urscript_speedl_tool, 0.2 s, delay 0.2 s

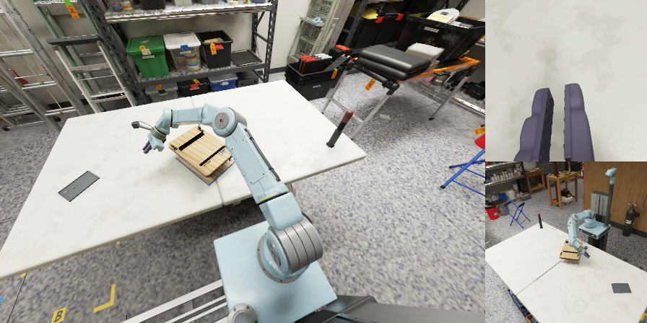R -454 557 518, -69 57 -43, -53 0 85, 11. Base. Camera 700, 0 78 62, 100 0 0

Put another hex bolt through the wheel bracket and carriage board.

speedl(in_tool([0.000, 0.000, 0.000, 0.00, 0.00, 0.00]), a=5)
rq_move(216)
set_base([0.000, 0.149, 0.00])
